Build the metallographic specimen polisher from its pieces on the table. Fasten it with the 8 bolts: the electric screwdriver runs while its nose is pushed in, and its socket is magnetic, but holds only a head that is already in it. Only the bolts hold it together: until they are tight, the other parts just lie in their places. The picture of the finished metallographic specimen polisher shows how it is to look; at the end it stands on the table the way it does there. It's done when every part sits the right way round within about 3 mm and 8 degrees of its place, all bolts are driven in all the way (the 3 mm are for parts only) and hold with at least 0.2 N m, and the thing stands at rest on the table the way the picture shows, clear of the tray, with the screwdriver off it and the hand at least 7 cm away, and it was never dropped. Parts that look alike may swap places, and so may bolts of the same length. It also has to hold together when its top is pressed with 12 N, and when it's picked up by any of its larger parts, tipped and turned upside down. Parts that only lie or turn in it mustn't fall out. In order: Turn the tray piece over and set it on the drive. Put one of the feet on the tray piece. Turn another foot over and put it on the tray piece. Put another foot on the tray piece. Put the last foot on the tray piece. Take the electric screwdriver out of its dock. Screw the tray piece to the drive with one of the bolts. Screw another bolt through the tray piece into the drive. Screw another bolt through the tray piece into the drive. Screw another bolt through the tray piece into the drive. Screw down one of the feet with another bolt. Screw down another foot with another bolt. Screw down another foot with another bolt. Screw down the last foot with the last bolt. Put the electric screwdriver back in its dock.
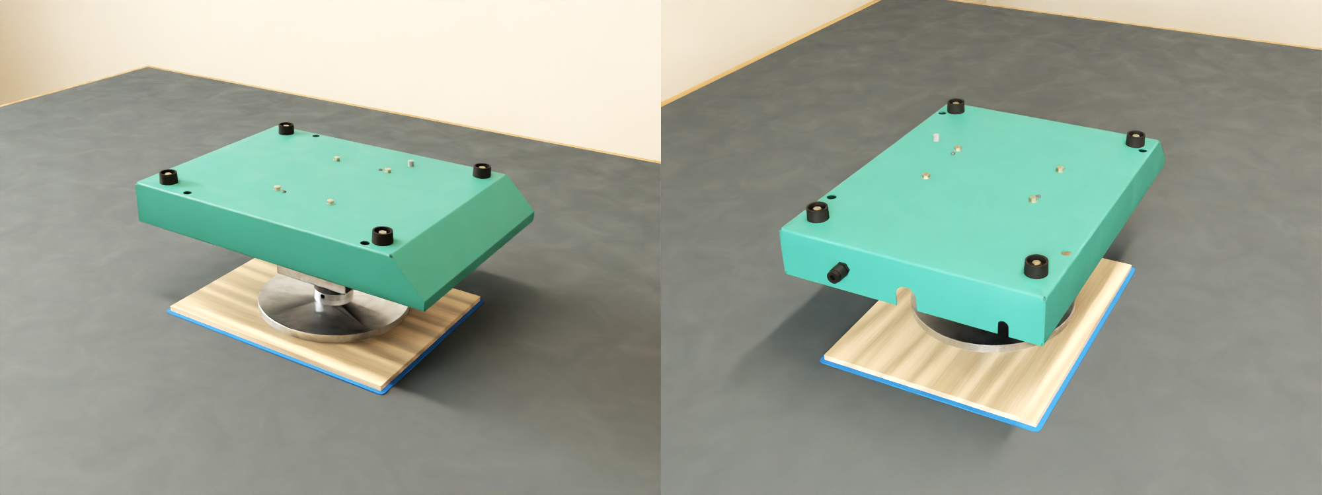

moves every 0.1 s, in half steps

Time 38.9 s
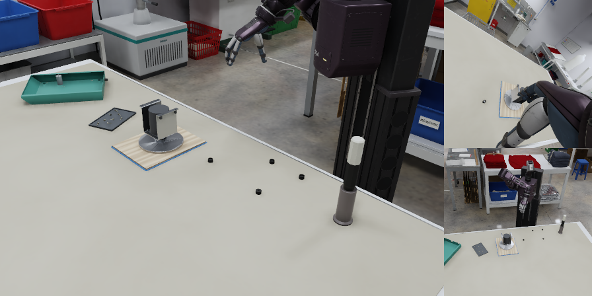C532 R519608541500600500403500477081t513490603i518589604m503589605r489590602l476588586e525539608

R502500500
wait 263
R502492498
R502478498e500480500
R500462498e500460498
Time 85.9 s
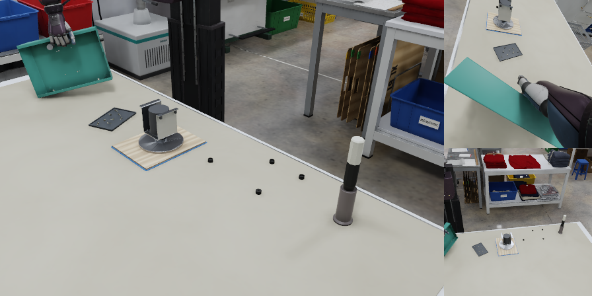C532 R358631649513588547511545412000t546584565i518539564m504543563r490543563l475543564e341564713

Ri500499497m500499497l500499499
Ri500499497m500499497r500499497l500499499
Ri500499497m500500497l500499499
Ri500499497m500500497l500499499
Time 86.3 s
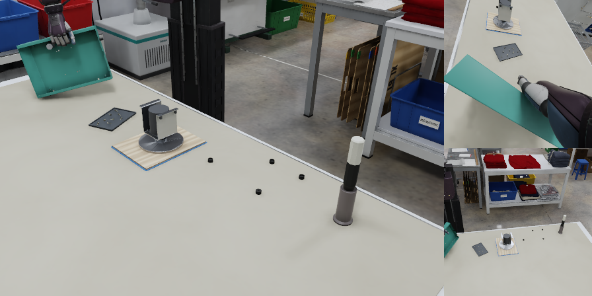C532 R358631649513588546511545412000t546584565i518538562m504543561r490542561l475542563e341564713

Ri500499497m500500497r500499497l500499499
Ri500499497m500500497l500499499
Ri500500497m500500497l500499499
Ri500500497m500500497r500500497l500499499
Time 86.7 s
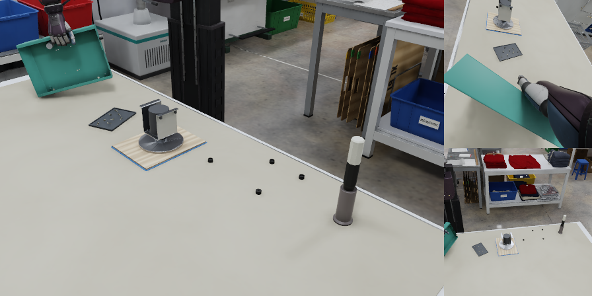C532 R358631649513588546511545412000t546584565i518538560m504543559r490542559l475541562e341564713

Rm500500497l500499499
Ri501500497m500500497l500499499
Rt501499500m500500497r500500497l500499499
Ri500500497m500500497l500499499
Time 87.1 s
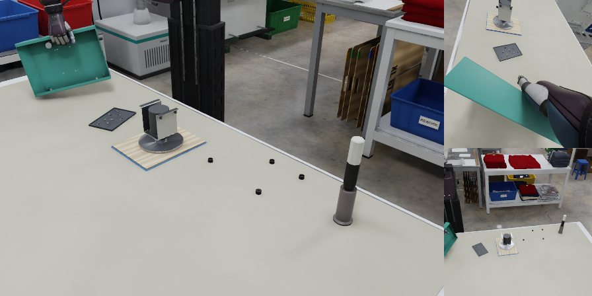C532 R357631649513588547511545412000t546584565i519538559m504543557r490542557l475540561e341564713

Rt503499501i500500497l500499499
Rt504499501i500500497m500500497r500500498l500499499
Ri500500497r500500498l500499499
Rt504498501i500500497m500500497r500500498l500499499
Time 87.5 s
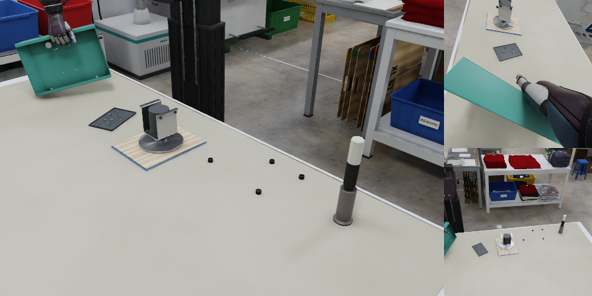C532 R358631649513588547511545412000t550582566i519538556m504543555r490542555l475539560e341564713

Rt504498501i500500497r500500498l500499499
Rm500500497r500500498l500499499
Ri500500497r500500498l500499499
Rr500500498l500500499
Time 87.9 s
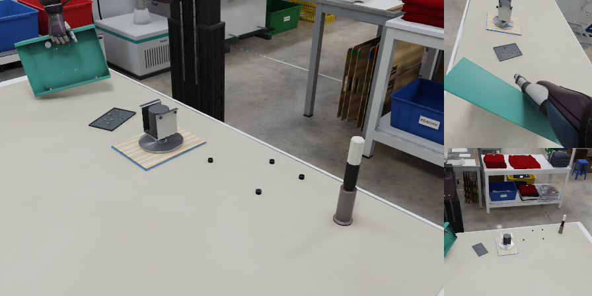C532 R357631649513588547511545412000t554581567i519538555m504542554r490542554l475538559e341564713

Ri500500497m500501497r500500498l501500499
Rr500500498l501500499
Rl500500499
Ri501500497m500501497r500500498
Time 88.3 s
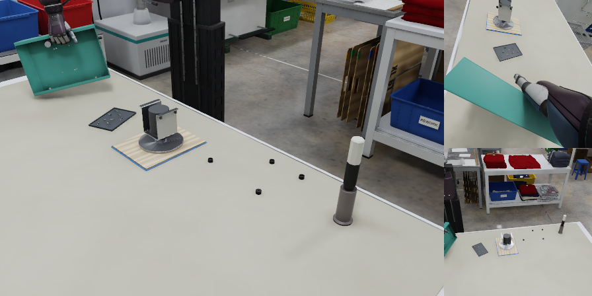C532 R357631649513588547511545412000t554581567i518538554m504542553r490542553l476538557e341564713

Rl500500499
Rr500500498l500500499
Ri500500497m500501497r500500498
Rl500500499
